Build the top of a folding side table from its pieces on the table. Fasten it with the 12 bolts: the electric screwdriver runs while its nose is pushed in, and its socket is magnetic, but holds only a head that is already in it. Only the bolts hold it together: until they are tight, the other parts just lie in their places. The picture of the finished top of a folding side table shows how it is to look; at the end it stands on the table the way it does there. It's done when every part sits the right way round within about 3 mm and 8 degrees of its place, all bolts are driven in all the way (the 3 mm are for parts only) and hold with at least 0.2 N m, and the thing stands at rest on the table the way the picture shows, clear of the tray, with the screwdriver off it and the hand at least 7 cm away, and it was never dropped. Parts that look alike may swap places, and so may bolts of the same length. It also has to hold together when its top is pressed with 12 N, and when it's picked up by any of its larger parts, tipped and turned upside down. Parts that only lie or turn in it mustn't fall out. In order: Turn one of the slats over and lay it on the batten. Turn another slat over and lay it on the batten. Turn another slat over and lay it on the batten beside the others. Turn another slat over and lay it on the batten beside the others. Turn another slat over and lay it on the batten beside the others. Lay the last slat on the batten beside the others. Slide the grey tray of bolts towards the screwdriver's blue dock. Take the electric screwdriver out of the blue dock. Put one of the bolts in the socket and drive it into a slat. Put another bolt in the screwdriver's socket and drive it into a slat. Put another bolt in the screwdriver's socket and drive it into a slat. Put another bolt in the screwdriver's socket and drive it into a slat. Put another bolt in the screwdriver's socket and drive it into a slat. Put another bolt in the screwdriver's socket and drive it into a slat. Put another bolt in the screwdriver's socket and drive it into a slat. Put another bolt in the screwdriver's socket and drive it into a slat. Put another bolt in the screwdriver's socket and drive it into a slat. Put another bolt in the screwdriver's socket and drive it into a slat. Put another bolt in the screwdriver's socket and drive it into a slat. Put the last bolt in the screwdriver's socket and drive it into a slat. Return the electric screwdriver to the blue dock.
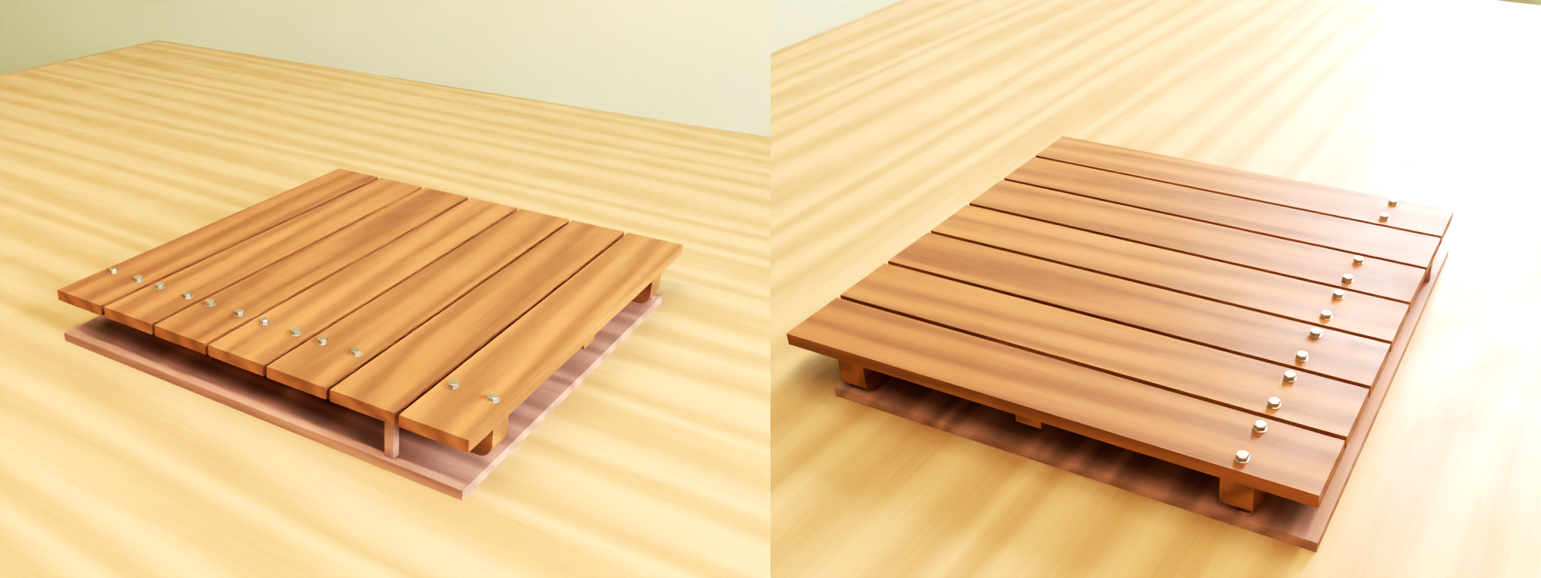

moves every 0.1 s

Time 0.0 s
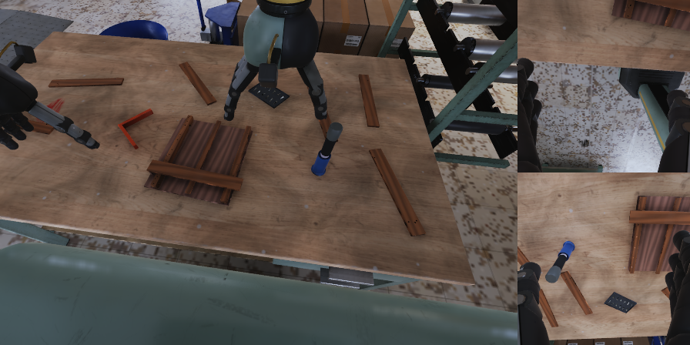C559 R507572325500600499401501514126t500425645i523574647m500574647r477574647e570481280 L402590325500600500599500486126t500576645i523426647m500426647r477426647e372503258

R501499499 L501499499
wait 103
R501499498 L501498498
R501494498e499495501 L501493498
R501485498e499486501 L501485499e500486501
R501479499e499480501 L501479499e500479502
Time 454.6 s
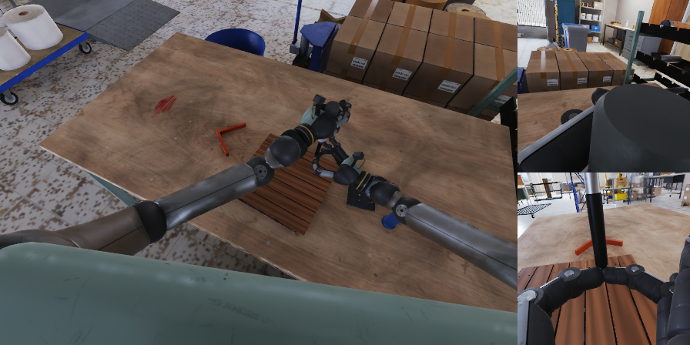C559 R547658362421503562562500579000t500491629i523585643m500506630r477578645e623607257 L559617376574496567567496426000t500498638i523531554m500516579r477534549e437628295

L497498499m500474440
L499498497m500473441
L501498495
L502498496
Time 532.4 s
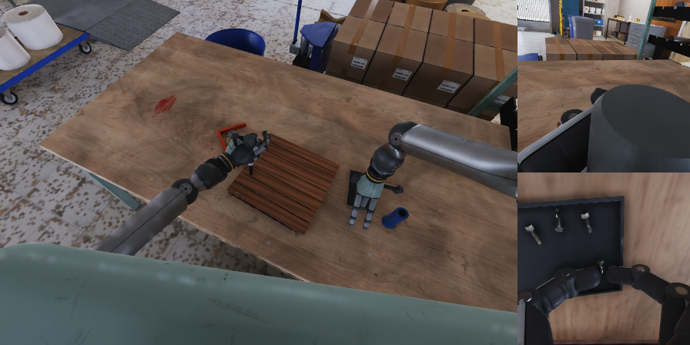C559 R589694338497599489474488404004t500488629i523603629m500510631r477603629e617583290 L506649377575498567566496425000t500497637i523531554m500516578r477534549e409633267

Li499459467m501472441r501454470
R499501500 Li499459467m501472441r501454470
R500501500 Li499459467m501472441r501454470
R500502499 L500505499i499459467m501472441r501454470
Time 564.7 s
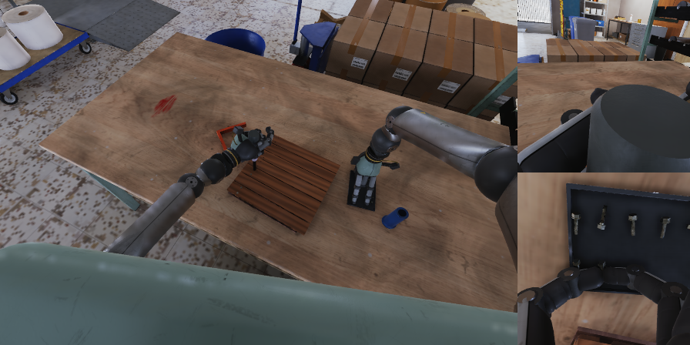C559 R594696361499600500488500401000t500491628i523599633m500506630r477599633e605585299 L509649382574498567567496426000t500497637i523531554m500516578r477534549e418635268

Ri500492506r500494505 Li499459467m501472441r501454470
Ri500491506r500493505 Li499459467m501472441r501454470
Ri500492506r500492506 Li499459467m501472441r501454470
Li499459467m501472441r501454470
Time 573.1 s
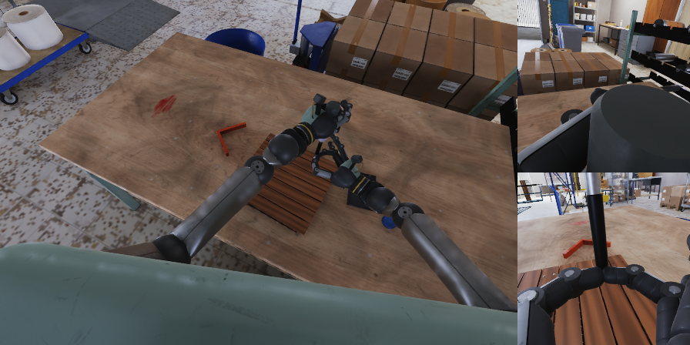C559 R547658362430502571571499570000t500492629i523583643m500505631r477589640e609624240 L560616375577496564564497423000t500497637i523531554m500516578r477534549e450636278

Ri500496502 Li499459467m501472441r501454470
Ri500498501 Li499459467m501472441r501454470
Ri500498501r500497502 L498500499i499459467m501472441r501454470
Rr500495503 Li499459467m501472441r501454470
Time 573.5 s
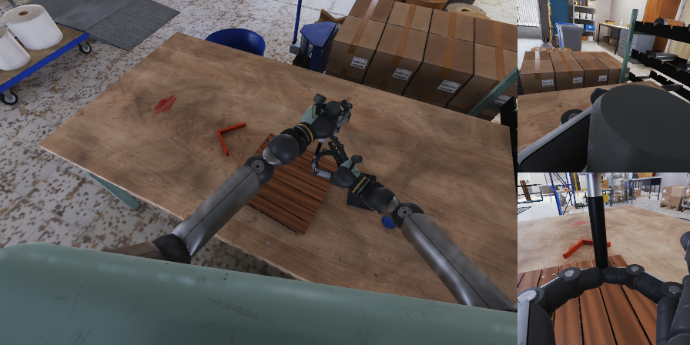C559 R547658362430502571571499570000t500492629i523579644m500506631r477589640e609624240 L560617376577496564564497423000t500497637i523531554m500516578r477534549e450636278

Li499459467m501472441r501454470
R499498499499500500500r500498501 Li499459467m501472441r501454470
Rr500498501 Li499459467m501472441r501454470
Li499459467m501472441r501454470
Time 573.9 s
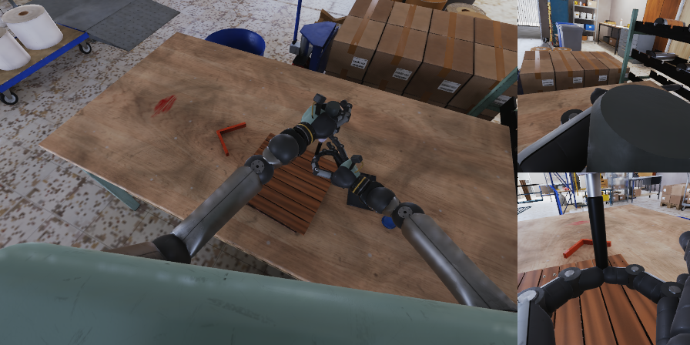C559 R547658362430503571571500570000t500492629i523578645m500506631r477584643e609624240 L560617376577496564564497423000t500497637i523531554m500516578r477534549e450636278

Li499459467m501472441r501454470
Rr500498501 Li499459467m501472441r501454470
Li499459467m501472441r501454470
Li499459467m501472441r501454470
Li499459467m501472441r501454470
Rr500499500 Li499459467m501472441r501454470
Li499459467m501472441r501454470
Rr500499500 Li499459467m501472441r501454470
Rr500497501 Li499459467m501472441r501454470
Li499459467m501472441r501454470
Li499459467m501472441r501454470
Li499459467m501472441r501454470
Li499459467m501472441r501454470
Li499459467m501472441r501454470
Li499459467m501472441r501454470
Li499459467m501472441r501454470
Rt500502499m500497498 Li499459467m501472441r501454470
Rt500499500m500500501 Li499459467m501472441r501454470
Rm500501500 Li499459467m501472441r501454470
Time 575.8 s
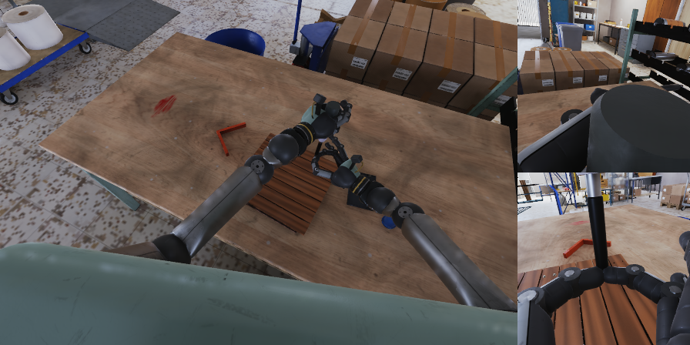C559 R547658362430503571571500570000t500492629i523578645m500506631r477578645e609624240 L560617376577496564564497423000t500497637i523531554m500516578r477534549e450636278

Li499459467m501472441r501454470
Rt500498500m500502499 Li499459467m501472441r501454470
Rt500498500m500502500 Li499459467m501472441r501454470
Rt500493500i500503499m500506500r500503499 Li499459467m501472441r501454470
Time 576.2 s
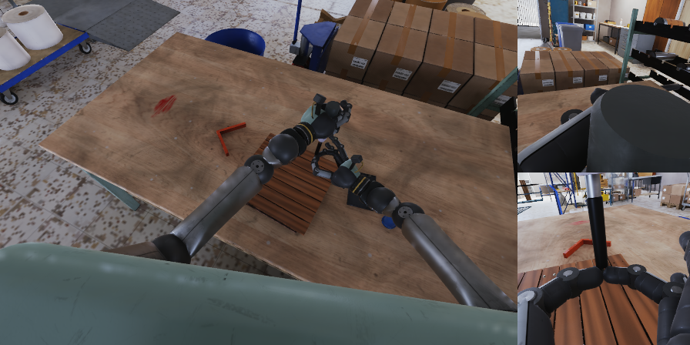C559 R547658362430503571571500570000t500490629i523578645m500507631r477578645e610624240 L560617376577497564564497423000t500497637i523531554m500516578r477534549e450636278

Rt500490501i500512493m500508500r500513493 Li499459467m501472441r501454470
Rt500490501i500517490r500514492 Li499459467m501472441r501454470
Rt500493500i500516490m500504500r500514492 Li499459467m501472441r501454470
Rt500499500i500513491r500513491 Li499459467m501472441r501454470
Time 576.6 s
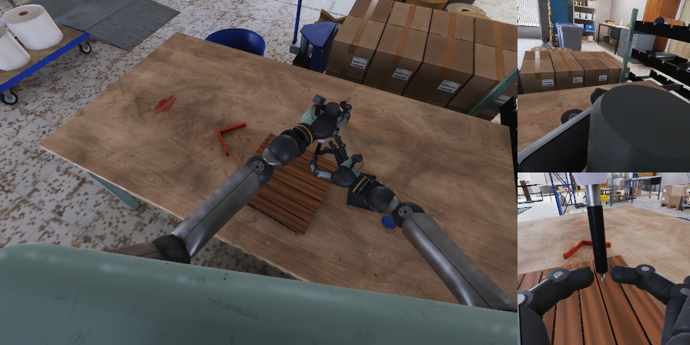C559 R547657363430503571571500570016t500481629i523593636m500515631r477592638e610624240 L560617376577496564564497423000t500497637i523531554m500516578r477534549e450636278

Rt500502500i500508494r500510492 Li499459467m501472441r501454470
R501500496t500503500i500505496 L499494499i499459467m501472441r501454470
R504500493i500503497r500503497 L499490499i499459467m501472441r501454470
R511500488500500499500r500503498 L492491500i499459467m501472441r501454470
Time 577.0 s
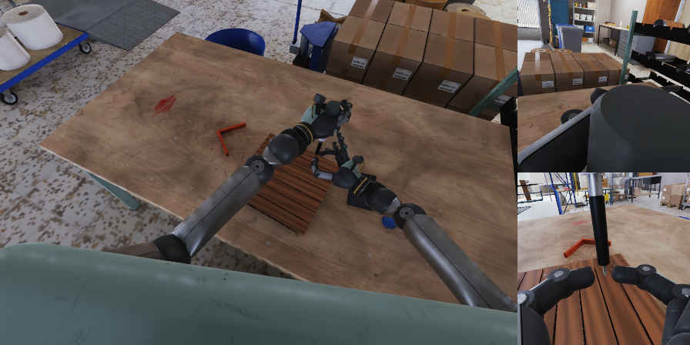C559 R548658361430503571571500570014t500483629i523601630m500515631r477598633e610624238 L560616376577495564564497423000t500497637i523531554m500516578r477534549e450636278

R519500483498500497500r500504496e517488488 L482496502i499459467m501472441r501454470
R527501485494500492500t500501500i500501499m500499500 L471506504i499459467m501472441r501454470
R532505491488500485500t500501500 L462514506499499500500i499459467m501472441r501454470
R534508498484500480500m500498499r500501499 L456519507i499459467m501472441r501454470
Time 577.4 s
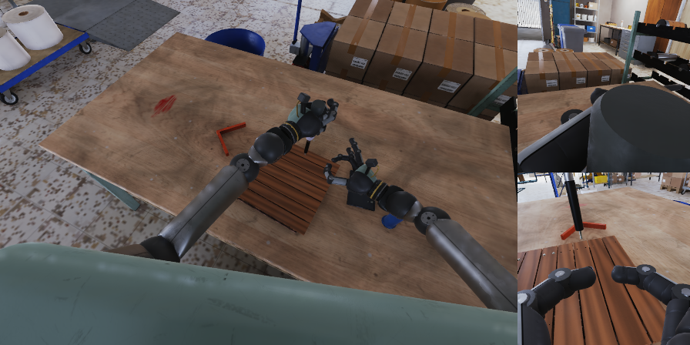C559 R559659356431518570571498570013t500484629i523602629m500514631r477602629e620616234 L549618378576496565564497424000t500497637i523531554m500516578r477534549e442636276

R532509501483500479500t500503499i500498502m500495498r500497503 L455520508500499501500i499459467m501472441r501454470e468500496
R531509501483500479500t500503498i500495504m500494497r500495504 L455520508i499459467m501472441r501454470
R532508501483500478500t500504498i500494505r500494505 L453521508500499500500i499459467m501472441r501454470
R532509501483500478500i500494505m500497499r500494505 L456520507i499459467m501472441r501454470
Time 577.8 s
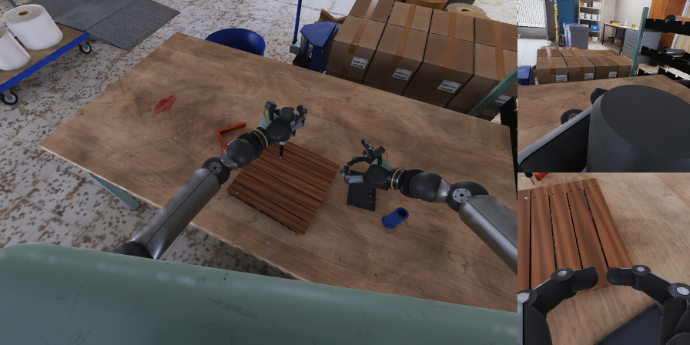C559 R574665356443556561570494571005t500486628i523598632m500509628r477598633e629604240 L529628382575495566565497424000t500497637i523531554m500516578r477534549e429636273

R531510502482499479500t500499501i500504497m500503502r500505496 L458519507i499459467m501472441r501454470
R530509502482499479500m500502502r500506495 L463518506499499501500i499459467m501472441r501454470
R529508503482499479500t500499501m500502502 L470518505i499459467m501472441r501454470e483496498
R530510502481498479500t500501501m500501501 L480518503i499459467m501472441r501454470
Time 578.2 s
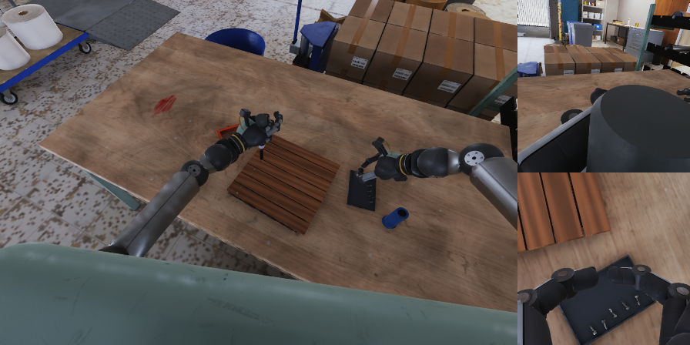C559 R587670357461581544568492573007t500486628i523601630m500511630r477601630e630598255 L515635384575496566566497425000t500497637i523531554m500516578r477534549e420635271

R531511503481498479500t500501501 L490518501i499459467m501472441r501454470
R529511503481498480500t500501500 L497515499i499459467m501472441r501454470
R527511503482498481500t500501500e477484554 L500509498i499459467m501472441r501454470
R521515502485499484500e478481548 L499504499i499459467m501472441r501454470
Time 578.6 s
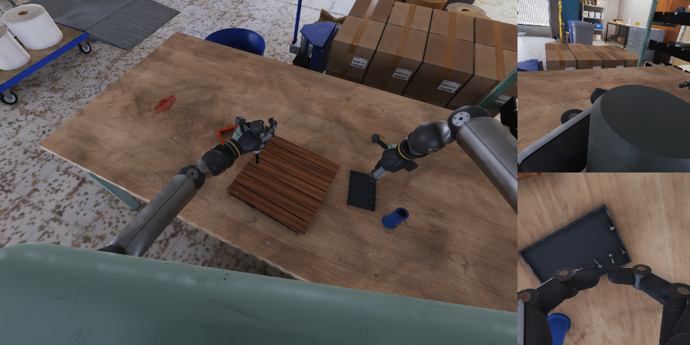C559 R601675358487597518563494577006t500487629i523602630m500511630r477602629e623593275 L511643385575496566566497425000t500497637i523531554m500516578r477534549e419635271

R516520501489499487500 L499502499i499459467m501472441r501454470
R510523500493499492500e479497526 L499501499i499459467m501472441r501454470
R502522499 L500501499i499459467m501472441r501454470
R499516499 L501500500i499459467m501472441r501454470
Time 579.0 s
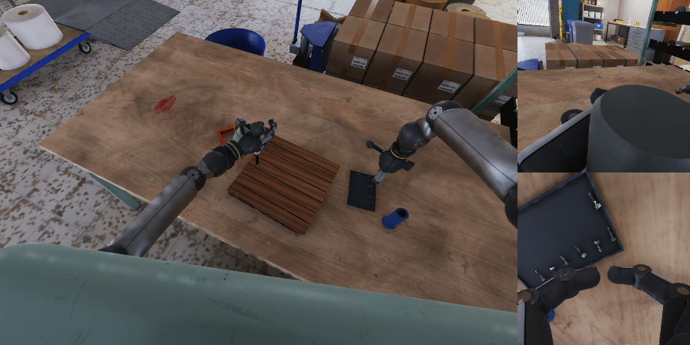C559 R609685358502600504562496579006t500487629i523602630m500511630r477603629e616591286 L512645385575496566566497425000t500497637i523531554m500516578r477534549e420635270

R499511498500500499500 L502500500i499459467m501472441r501454470
R500505499 L500499500i499459467m501472441r501454470
L496499499i499459467m501472441r501454470
L496499497i499459467m501472441r501454470
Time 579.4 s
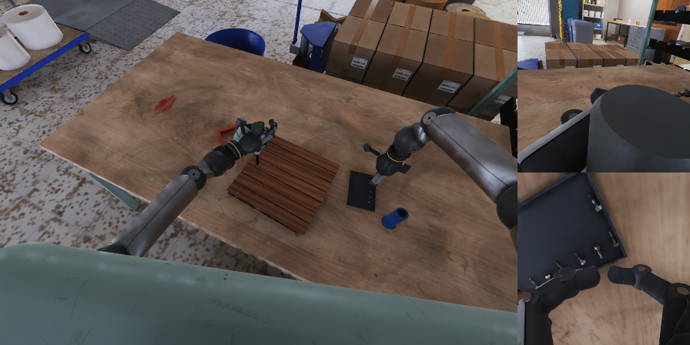C559 R608689358503600504562495579006t500487629i523602630m500511630r477603629e614593286 L511645385575496566566497425000t500497637i523531554m500516578r477534549e420635271

L501499496i499459467m501472441r501454470
L502500498i499459467m501472441r501454470
L500499502i499459467m501472441r501454470
L498499502i499459467m501472441r501454470
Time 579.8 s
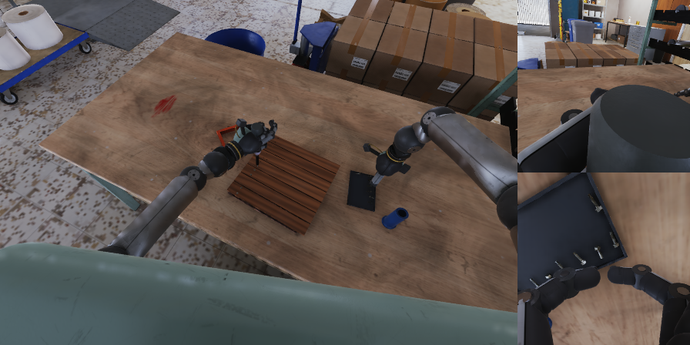C559 R608689358503600504561495579006t500487629i523602630m500511630r477603629e614593286 L512645385575497566566497425000t500497637i523531554m500516578r477534549e420635271

L496498498i499459467m501472441r501454470
L498498496i499459467m501472441r501454470
L503498498i499459467m501472441r501454470
L504499500500500500500i499459467m501472441r501454470
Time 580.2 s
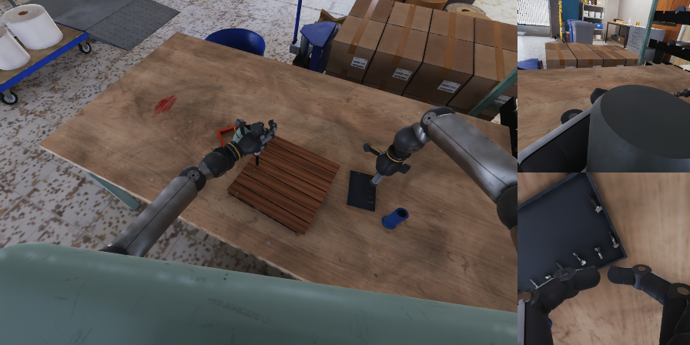C559 R608689358503600504561495579006t500487629i523602630m500511630r477603629e615593286 L512645385575496566566497425000t500497637i523531554m500516578r477534549e420635270

R499499499 L500500500i499459467m501472441r501454470
L498500500i499459467m501472441r501454470
Li499459467m501472441r501454470
Li499459467m501472441r501454470
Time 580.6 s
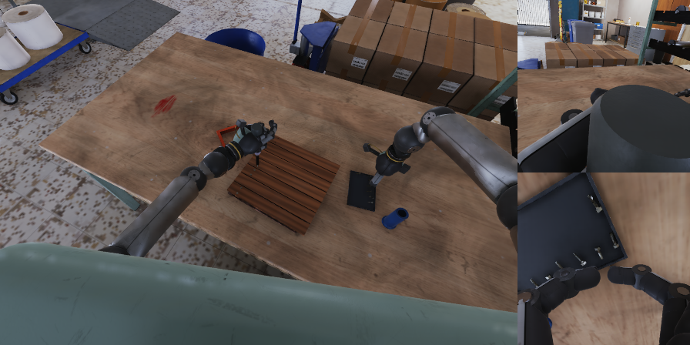C559 R608689358503600504562495579006t500487629i523602630m500511630r477603629e614593286 L512646385575496566566497425000t500497637i523531554m500516578r477534549e420635271

Li499459467m501472441r501454470
Li499459467m501472441r501454470
Li499459467m501472441r501454470
Li499459467m501472441r501454470
Li499459467m501472441r501454470
Li499459467m501472441r501454470
Li499459467m501472441r501454470
Li499459467m501472441r501454470
Li499459467m501472441r501454470
Li499459467m501472441r501454470
Li499459467m501472441r501454470
Li499459467m501472441r501454470
Li499459467m501472441r501454470
Li499459467m501472441r501454470
Li499459467m501472441r501454470
Li499459467m501472441r501454470
Li499459467m501472441r501454470
Li499459467m501472441r501454470
Li499459467m501472441r501454470
Li499459467m501472441r501454470
Li499459467m501472441r501454470
Li499459467m501472441r501454470
L499500499i499459467m501472441r501454470
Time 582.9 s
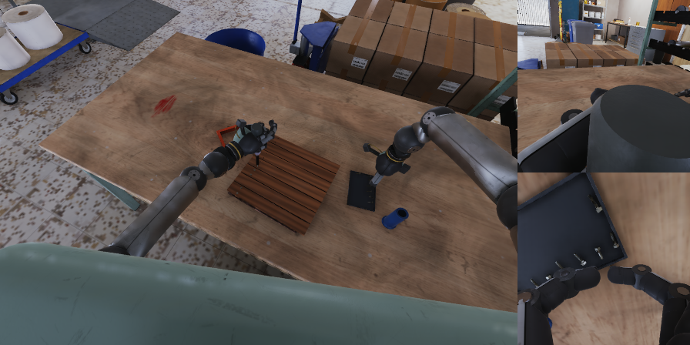C559 R608689358503600504561495579006t500487629i523602630m500511630r477603629e614593286 L512646385575496566566497425000t500497637i523531554m500516578r477534549e421635271

L499504499i499459467m501472441r501454470
L499507499i499459467m501472441r501454470
L499508499i499459467m501472441r501454470
L500509499i499459467m501472441r501454470
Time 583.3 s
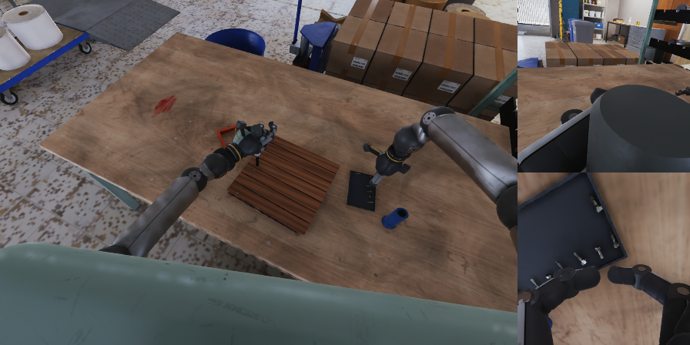C559 R608689358503600504561495579006t500487629i523602630m500511630r477603629e614593287 L512648385575496566566497425000t500497637i523531554m500516578r477534549e421635271

L500507500i499459467m501472441r501454470
L500505500i499459467m501472441r501454470
Li499459467m501472441r501454470
Li499459467m501472441r501454470
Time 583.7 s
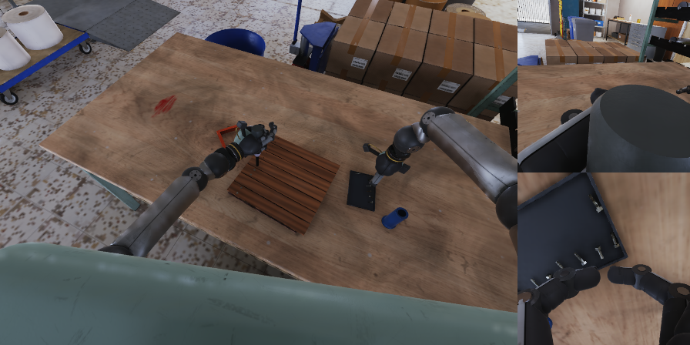C559 R608689358503600504561495579006t500487629i523602630m500511630r477603629e614593287 L512648386575498567566496425000t500497637i523531554m500516578r477534549e421635272

Li499459467m501472441r501454470
Li499459467m501472441r501454470
Li499459467m501472441r501454470
Li499459467m501472441r501454470
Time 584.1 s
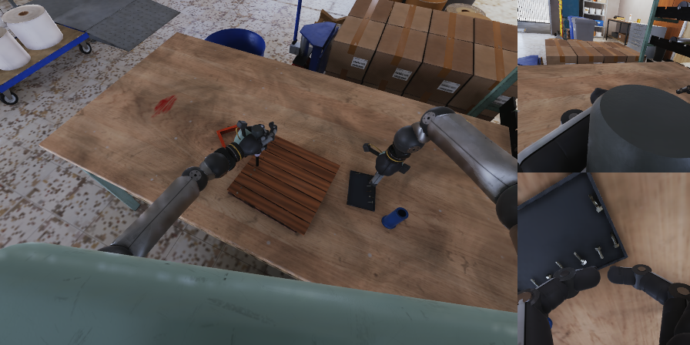C559 R608689358503600504561495579006t500487629i523602630m500511630r477603629e614593287 L512648386575498566566496425000t500497637i523531554m500516578r477534549e421635272

Li499459467m501472441r501454470
Li499459467m501472441r501454470
Li499459467m501472441r501454470e515506494
Li499459467m501472441r501454470
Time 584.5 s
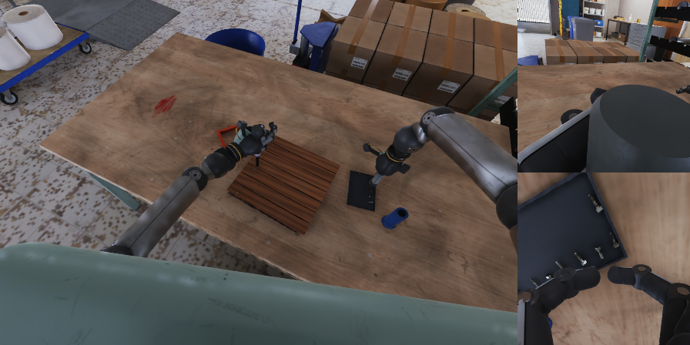C559 R608689358503600504561495579006t500487629i523602630m500511630r477603629e614593287 L512648386575498566566496425000t500497637i523531554m500516578r477534549e424636270

R499501500500502500500 Li499459467m501472441r501454470
R499503500500503500500 L499504499i499459467m501472441r501454470
R498504500500503500500 Li499459467m501472441r501454470
R498504500500503500500 L499504498i499459467m501472441r501454470
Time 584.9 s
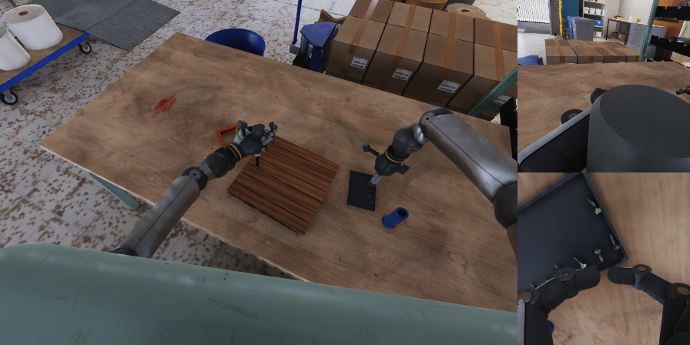C559 R608690359503600504564495577006t500487629i523602630m500511630r477603629e613593287 L512648386575498566566496425000t500497637i523531554m500516578r477534549e425637270

R498505499500504500500 L499504498i499459467m501472441r501454470
R499505499501504500500 Li499459467m501472441r501454470
R499505500 Li499459467m501472441r501454470
R499505499500502500500 Li499459467m501472441r501454470
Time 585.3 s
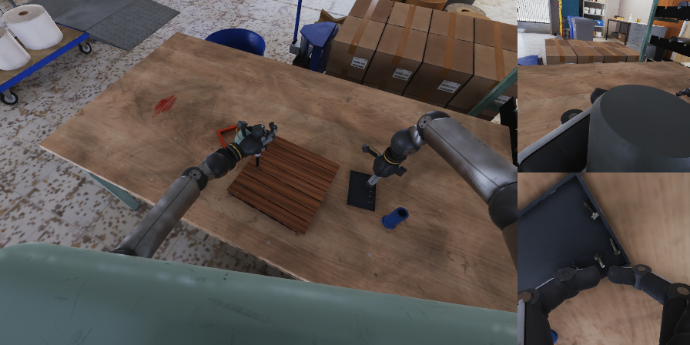C559 R608693359503600504568495573006t500487629i523602630m500511630r477603629e612595287 L512648386575498566566497425000t500497637i523531554m500516578r477534549e425637270

R498505499 Li499459467m501472441r501454470
R499504500500501500500 L499505499i499459467m501472441r501454470
R500504499 Li499459467m501472441r501454470
R500503499 Li499459467m501472441r501454470
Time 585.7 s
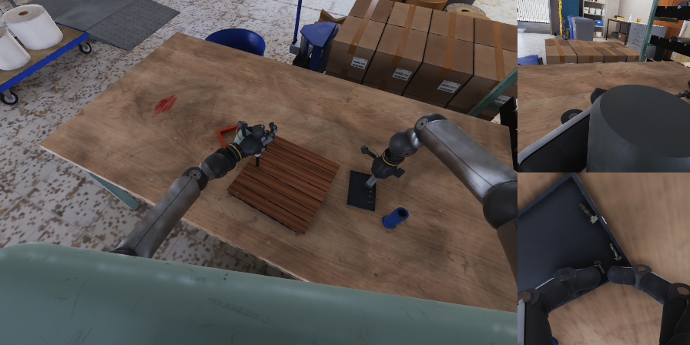C559 R608695359503600504569495572006t500487629i523602630m500511630r477603629e611596288 L512649386575498566566497425000t500497637i523531554m500516578r477534549e425637270

R499501499 Li499459467m501472441r501454470
R499500500 Li499459467m501472441r501454470
R499501499 Li499459467m501472441r501454470
R499501499 Li499459467m501472441r501454470
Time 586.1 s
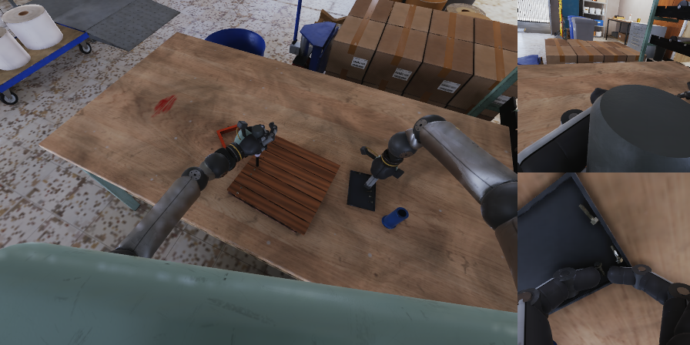C559 R607696359503600504569495572006t500488629i523602630m500511630r477603629e611596288 L512649386575498566566497425000t500497637i523531554m500516578r477534549e425637270

R500501499 Li499459467m501472441r501454470
R500499499 Li499459467m501472441r501454470
Li499459467m501472441r501454470
L499504498i499459467m501472441r501454470
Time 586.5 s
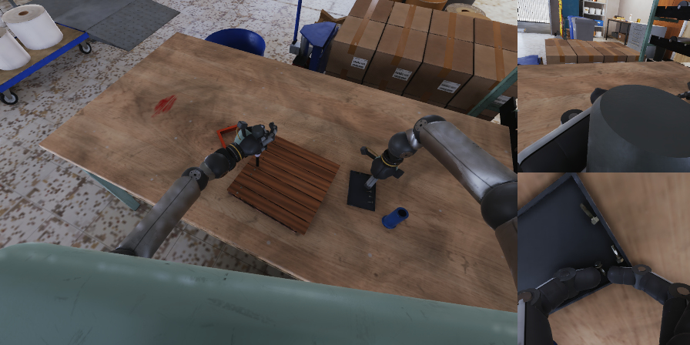C559 R608696359503600504569495572006t500488629i523602630m500511630r477603629e611596288 L512649386575498566566496425000t500497637i523531554m500516578r477534549e425637270

L499504498i499459467m501472441r501454470
Li499459467m501472441r501454470
Li499459467m501472441r501454470
Rt500499501 Li499459467m501472441r501454470
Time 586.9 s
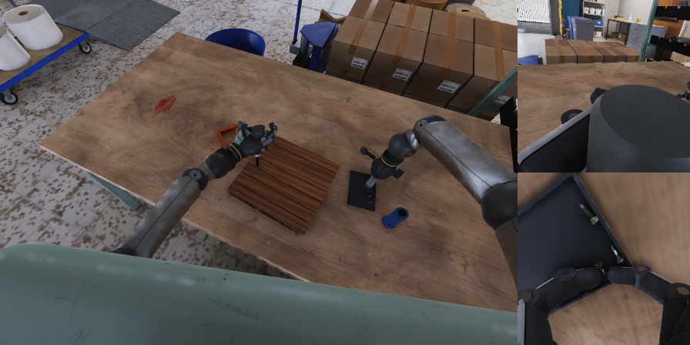C559 R608696359503600504569495572006t500488629i523602630m500511630r477603629e611596288 L512649386575498566566497425000t500497637i523531554m500516578r477534549e425637270

R499500499 L499504499i499459467m501472441r501454470
R499501499 Li499459467m501472441r501454470
L499504498i499459467m501472441r501454470
Rt500501501m500499501 Li499459467m501472441r501454470
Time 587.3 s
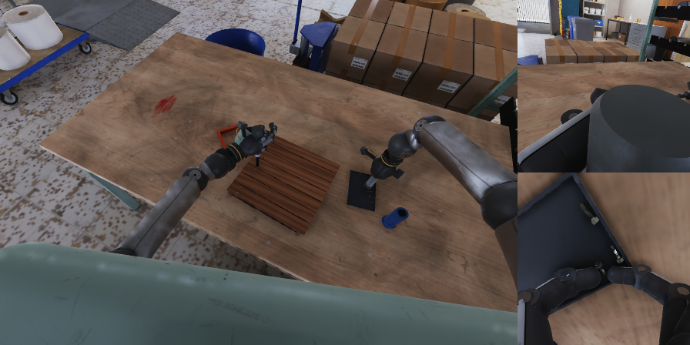C559 R608696359503600504569495572005t500488628i523602630m500511630r477603629e611596288 L512649386575498566566497425000t500497637i523531554m500516578r477534549e425637270

Rt500504500m500495500 L499505499i499459467m501472441r501454470
R500500500m500495500 Li499459467m501472441r501454470
R500500500t500504501m500495500 Lt500486494i499459467m501472441r501454470
Rt500504501m500496500 Li499459467m501472441r501454470
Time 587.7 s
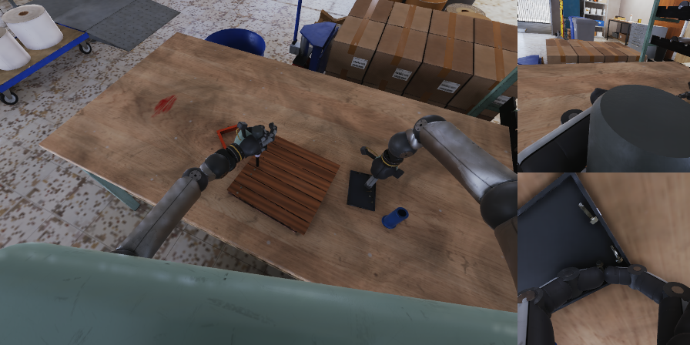C559 R608696359503600504569495572000t500491628i523602630m500507631r477603629e611596288 L512649386574498567567497426000t500497637i523531554m500516578r477534549e425637270

Rt500500499m500498499 Li499459467m501473439r501454470
Rt500501498i500497503m500495496r500496504 Li499459467m501473439r501454470
Rt500502498i500494505m500494496r500494505 Li499459467m501472442r501454470
Rt500503498r500494505 Li499459467m501472442r501454470
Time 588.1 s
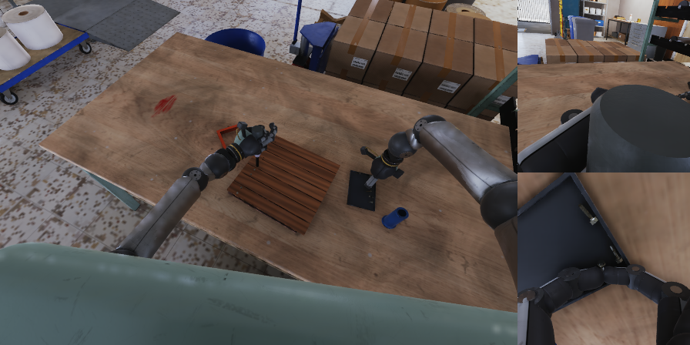C559 R608696359503600504569495572000t500491628i523600631m500506630r477600631e611596288 L512649386575498567567496425000t500497638i523531554m500516578r477534549e425637270

Ri500494505r500494505e495509497 Li499459467m501472442r501454470
R499500499i500494505r500494505 Li499459467m501472441r501454470
Ri500493505r500493505 Lt500485492i499459467m501473439r501454470
Ri500494504r500494504 Li499459467m501472442r501454470
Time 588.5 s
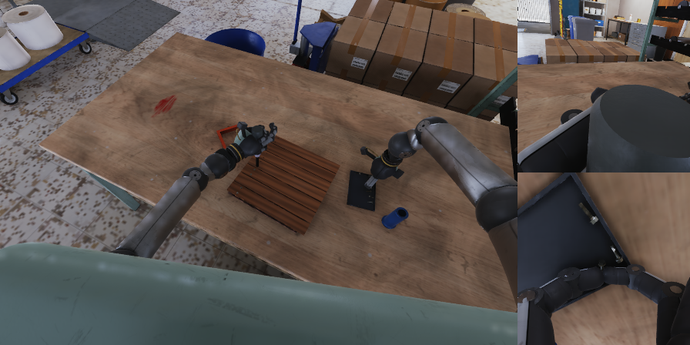C559 R608696359503600504569495572000t500491628i523594636m500506630r477594636e610598287 L512649386575498567566496425000t500497638i523531554m500516578r477534549e425637270

Li499459467m501472441r501454470
Ri500495503r500495503 Li499459467m501472441r501454470
Ri500494503r500494504 Li499459467m501473439r501454470
Ri500494503r500494504 Li499459467m501472442r501454470
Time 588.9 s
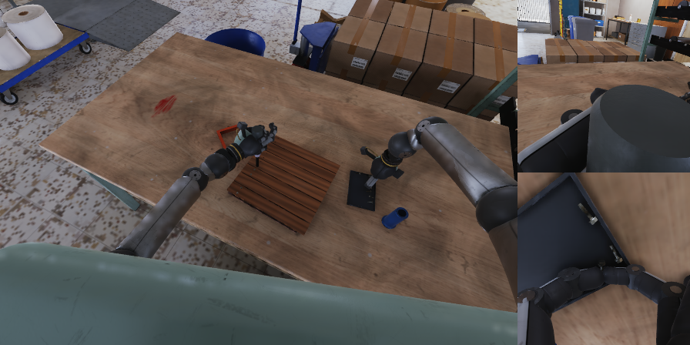C559 R608696359503600504569495572000t500491628i523589640m500506630r477589639e610598287 L512649386575498567566496425000t500497638i523531554m500516578r477534549e425637270

Ri500494503 Li499459467m501472441r501454470
Ri500493504r500497502 Li499459467m501472441r501454470
Ri500493504r500498501 Li499459467m501473439r501454470
Lt500485492i499459467m501472442r501454470
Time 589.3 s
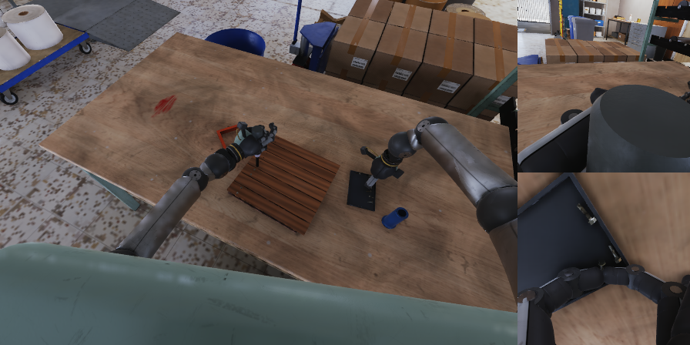C559 R608696359504600504569494572000t500491628i523586641m500506630r477588640e610598287 L512649386575498567566496425000t500497638i523531554m500516578r477534549e425637270

Rr500499501 Li499459467m501472441r501454470
Ri500495503r500498501 Li499459467m501472441r501454470
Li499459467m501473439r501454470
R499498498i500495502m500496498r500500499 L499502498i499459467m501472442r501454470
R499493498i500496502m500495498r500498501 L499499498i499459467m501472441r501454470
